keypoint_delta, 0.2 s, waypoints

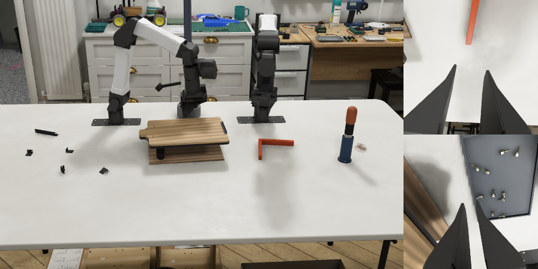R -64 760 1714, 10 100 -1, -2 1 100, 13. L 218 672 1541, -2 98 -19, 99 0 -14, 33. Camera 835, 0 44 90, 100 0 0

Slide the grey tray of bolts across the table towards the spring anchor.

R497523501504499498503499498 L500500500500501501500501501
